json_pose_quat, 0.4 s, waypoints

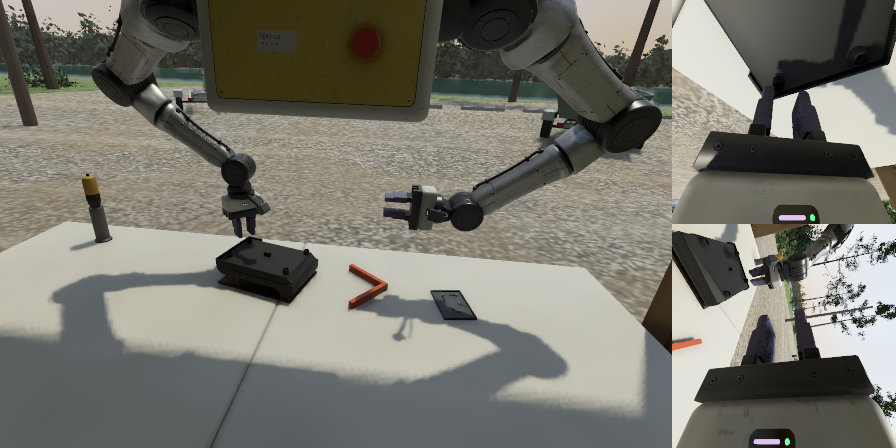R 231 -125 994, 1 100 1, 1 -1 100, 27. L 294 262 864, 1 -1 -100, -68 74 -2, 26. Base. Camera -574 -92 1287, 91 10 -40, 13 -99 3
{"right": {"position": [0.231, -0.125, 0.994], "rotation": [0.002, -0.005, -0.705, -0.709], "gripper": 0.027}, "left": {"position": [0.294, 0.262, 0.864], "rotation": [0.003, -0.362, 0.932, -0.007], "gripper": 0.026}, "base": [0.000, 0.000, 0.000]}

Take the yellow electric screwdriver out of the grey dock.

{"right": {"position": [0.231, -0.124, 0.994]}, "left": {"position": [0.311, 0.407, 0.925], "rotation": [0.001, -0.574, 0.819, -0.004], "gripper": 0.054}}
